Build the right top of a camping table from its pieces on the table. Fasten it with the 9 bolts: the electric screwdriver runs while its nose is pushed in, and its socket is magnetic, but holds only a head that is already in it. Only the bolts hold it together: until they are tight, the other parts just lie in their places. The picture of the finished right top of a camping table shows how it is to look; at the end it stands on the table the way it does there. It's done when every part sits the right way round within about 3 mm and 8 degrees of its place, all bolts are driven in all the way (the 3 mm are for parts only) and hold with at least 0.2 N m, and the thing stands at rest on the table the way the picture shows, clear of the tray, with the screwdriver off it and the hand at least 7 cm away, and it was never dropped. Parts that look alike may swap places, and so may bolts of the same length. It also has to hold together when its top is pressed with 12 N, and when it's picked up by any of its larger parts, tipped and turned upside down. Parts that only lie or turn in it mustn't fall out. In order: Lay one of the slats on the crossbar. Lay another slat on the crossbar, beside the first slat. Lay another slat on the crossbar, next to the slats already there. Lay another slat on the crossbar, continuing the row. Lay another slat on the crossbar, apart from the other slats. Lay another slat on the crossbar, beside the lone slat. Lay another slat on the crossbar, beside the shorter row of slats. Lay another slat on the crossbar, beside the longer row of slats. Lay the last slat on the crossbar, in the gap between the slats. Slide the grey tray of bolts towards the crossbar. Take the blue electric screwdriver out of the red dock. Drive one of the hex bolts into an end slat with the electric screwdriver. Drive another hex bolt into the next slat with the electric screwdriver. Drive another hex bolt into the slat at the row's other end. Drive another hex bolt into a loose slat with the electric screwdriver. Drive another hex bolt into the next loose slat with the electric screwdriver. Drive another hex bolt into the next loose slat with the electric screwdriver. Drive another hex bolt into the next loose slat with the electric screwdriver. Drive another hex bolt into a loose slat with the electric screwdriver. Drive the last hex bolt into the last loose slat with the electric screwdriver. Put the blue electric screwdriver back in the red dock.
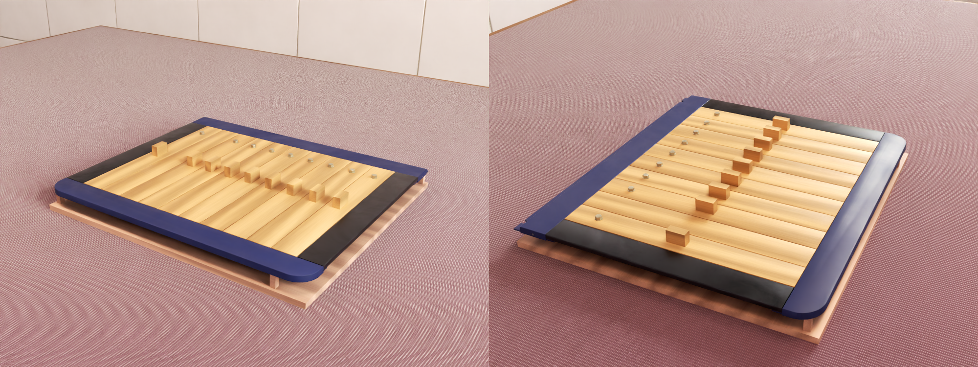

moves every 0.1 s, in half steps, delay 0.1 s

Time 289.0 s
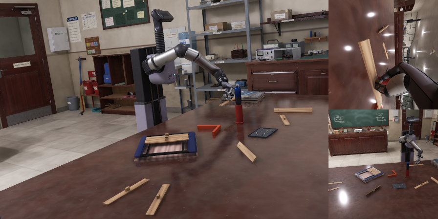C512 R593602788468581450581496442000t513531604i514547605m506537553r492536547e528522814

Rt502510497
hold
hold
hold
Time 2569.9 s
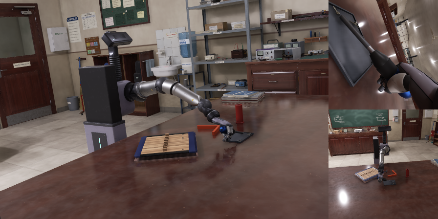C512 R561623643496594465582483445000t512550597i518540599m504530599r491538595e494562720

hold
R499496505
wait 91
R499496505
hold
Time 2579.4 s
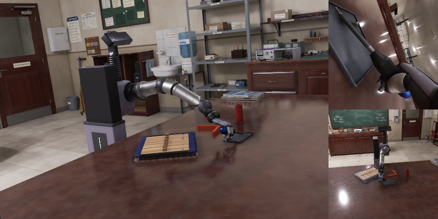C512 R561624643496594465582483445000t512550597i518540599m504530599r491538595e494562720

R500498507
hold
R500496507
R500496507
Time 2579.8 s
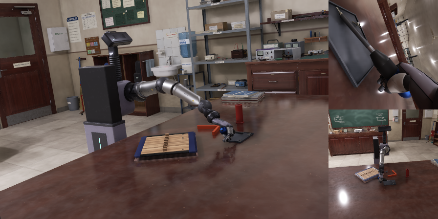C512 R561624644496594465582483445000t512550597i518540599m504530599r491538595e494562720

hold
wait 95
R500496504
hold
R501496506
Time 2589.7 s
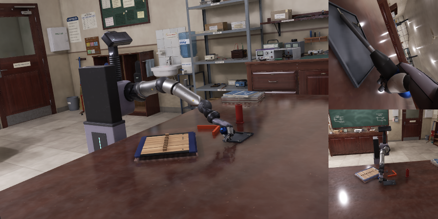C512 R561624644496594465582483445000t512550597i518540599m504530599r491538595e494561720

hold
R501494506
hold
hold
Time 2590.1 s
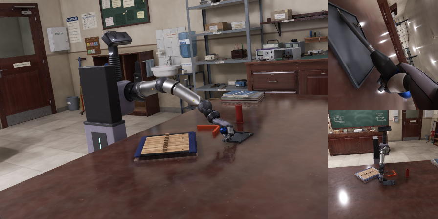C512 R561624644496594465582483445000t512550597i518540599m504530599r491538595e494561721

hold
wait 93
R500496504
R501496506
hold
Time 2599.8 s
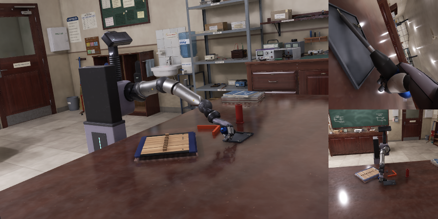C512 R562624644496594465582483445000t512550597i518540599m504530599r491538595e495561721

R501494506
R502496508
R502496508
R502496508
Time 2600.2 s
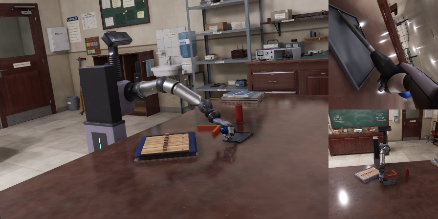C512 R562624645496594465582483445000t512550597i518540599m504530599r491538595e495561721

R503496510
hold
R500496504
hold
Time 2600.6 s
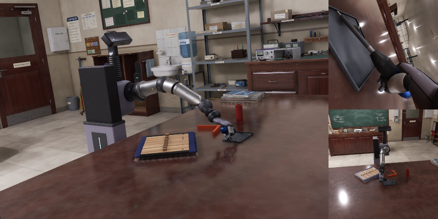C512 R562624645497594465582483445000t512550597i518540599m504530599r491538595e495561721

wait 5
R498494504
R496490500
R494484497
R492478493
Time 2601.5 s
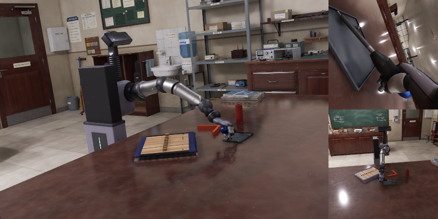C512 R562623645497594465582483445000t512550597i518540599m504530599r491538595e495561721

R487474489
R486476487
R488482491
hold
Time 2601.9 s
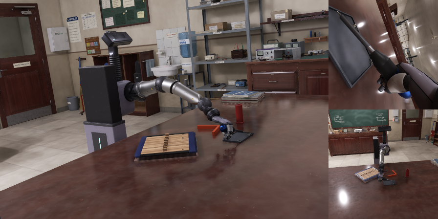C512 R561621643496594465582483445000t512550597i518540599m504530599r491538595e493560720

hold
hold
hold
hold
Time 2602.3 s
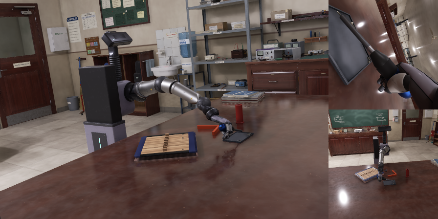C512 R560620642496594465582483445000t512550597i518540599m504530599r491538595e492561720

hold
hold
hold
hold
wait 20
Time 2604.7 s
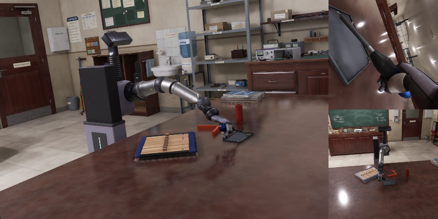C512 R560620642496594465582483445000t512550597i518540599m504530599r491538595e493561720

hold
hold
hold
hold
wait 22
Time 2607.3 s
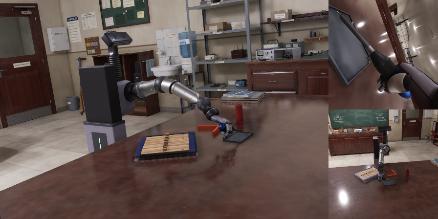C512 R560620642496594465582483445000t512550597i518540599m504530599r491538595e493561720

hold
hold
hold
hold
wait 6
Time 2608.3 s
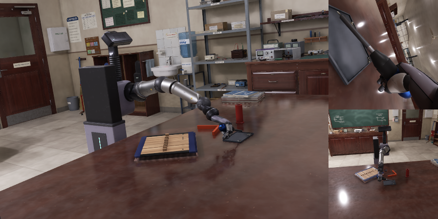C512 R560620642496594465582483445000t512550597i518540599m504530599r491538595e493561720

hold
hold
hold
hold
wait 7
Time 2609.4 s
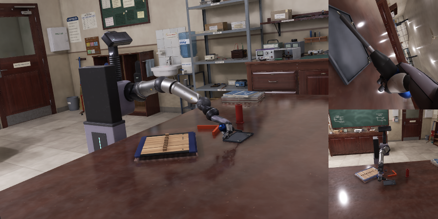C512 R560620642496594465582483445000t512550597i518540599m504530599r491538595e493561720

hold
hold
hold
hold
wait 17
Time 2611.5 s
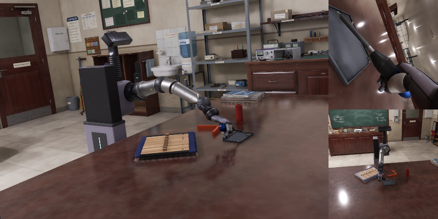C512 R560620642496594465582483445000t512550597i518540599m504530599r491538595e493561720

hold
hold
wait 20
R500494504
R506482503498498497500
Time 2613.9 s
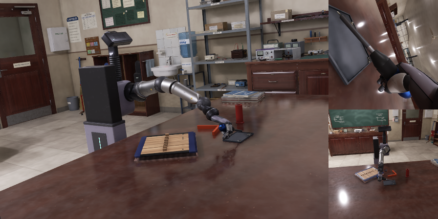C512 R560620642496594465582483445000t512550597i518540599m504530599r491538595e493561720

R515466503493496495500
R530436499484490493500
R541408499476486491500
R541392495467484491500
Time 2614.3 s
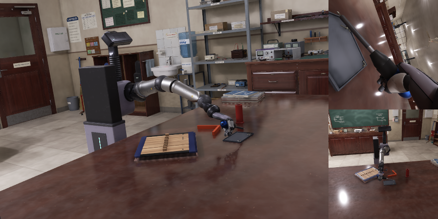C512 R564612641501591458584477450000t512550597i518540599m504530599r491538595e493559721

R533392493460484498500
R515406489455486505500
R495420487453488511500
R478434485453490515500
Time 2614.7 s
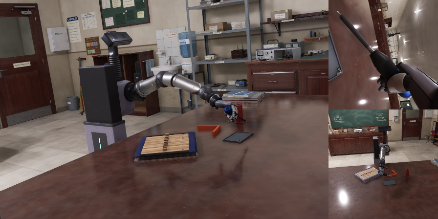C512 R568598639504581441587468462000t512550597i518540599m504530599r491538595e495554723

R463440484454492520500
R453442483455494522500
R444440484456496523500
R435438484456498523500
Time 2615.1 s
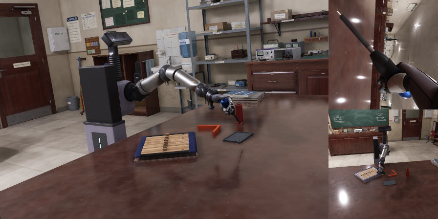C512 R561588635499560420592470476000t512550597i518540599m504530599r491538595e503546734

R427434487455498526500
R421428491455496526500
R415422494455496526500
R408418500454494524500
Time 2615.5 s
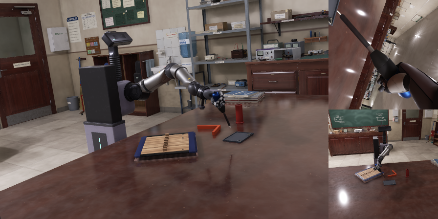C512 R551579633494541409596478483000t512550597i518540599m504530599r491538595e508546742

R401418504455492526500
R393418516457490525500e518502531
R387418524459486526500
R382436540464480526500
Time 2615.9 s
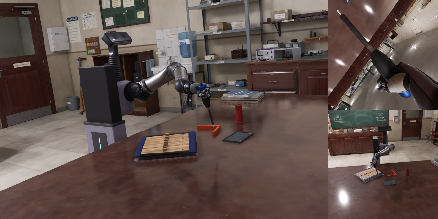C512 R535567633495516402599489493000t512550597i518540599m504530599r491538595e512545748

R383462557470472524500
R391506570481464518500e499504494
R402544578494458513500
R425570569502460508500
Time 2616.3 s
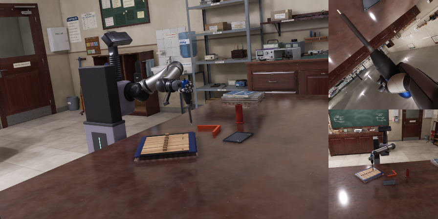C512 R517562641510500400600501510000t512550597i518540599m504530599r491538595e513545751

R448580553506466503500
R471574530507476500500
R488564511
R497542502
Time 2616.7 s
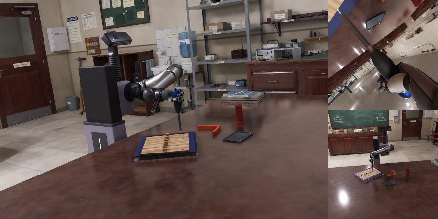C512 R509575649528503404596503528000t512550597i518540599m504530599r491538595e511549744

hold
hold
hold
hold
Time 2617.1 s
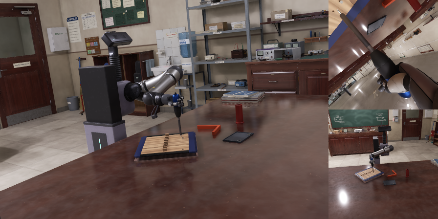C512 R509578649529503404596503529000t512550597i518540599m504530599r491538595e511550743

hold
hold
hold
hold
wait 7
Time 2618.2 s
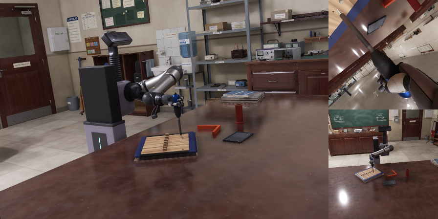C512 R509578649529504404596502529000t512550597i518540599m504530599r491538595e511550743

hold
hold
hold
hold
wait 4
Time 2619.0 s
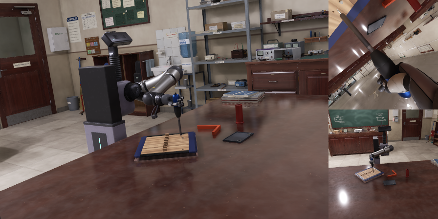C512 R509578649529504404596502529000t512550597i518540599m504530599r491538595e511550743

hold
hold
hold
hold
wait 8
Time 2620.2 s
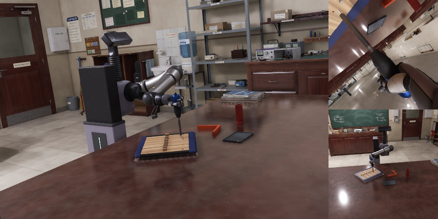C512 R509578649529504404596502529000t512550597i518540599m504530599r491538595e511550743

hold
hold
hold
hold
hold
